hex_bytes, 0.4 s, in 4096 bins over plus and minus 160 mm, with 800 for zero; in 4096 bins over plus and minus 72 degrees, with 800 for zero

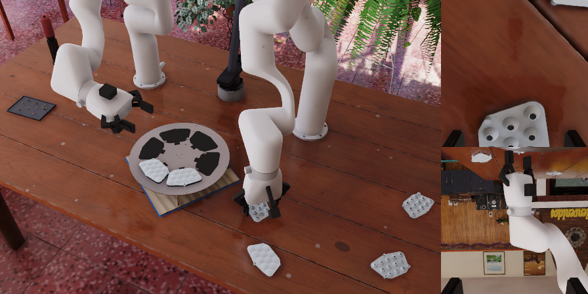R -228 779 907, 88 14 -44, 45 -2 89, 80. L 109 984 756, 0 100 -1, -96 -1 -28, 78. Camera 1015, 0 70 71, 100 0 0

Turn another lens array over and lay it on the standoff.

80080080180080080019F83A7F67FB8097FB7FF200
